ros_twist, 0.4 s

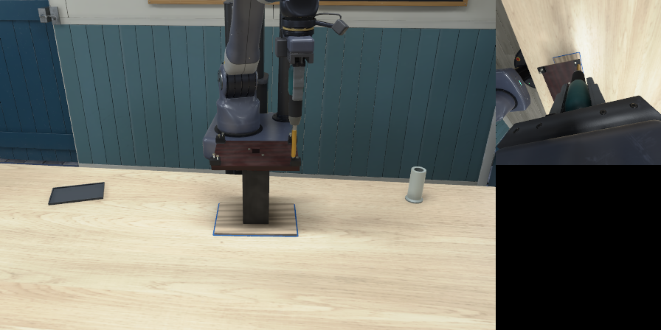R 545 195 367, -1 0 -100, 98 17 -1, 34. Base. Camera 1507 201 649, -90 -10 -43, -11 99 -1

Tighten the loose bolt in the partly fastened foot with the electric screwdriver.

twist: {linear: {x: 0.002, y: 0.000, z: -0.014}, angular: {x: 0.00, y: 0.00, z: 0.00}}
gripper: {position: 0.000}
cmd_vel: {linear: {x: 0.000, y: 0.000}, angular: {z: 0.000}}
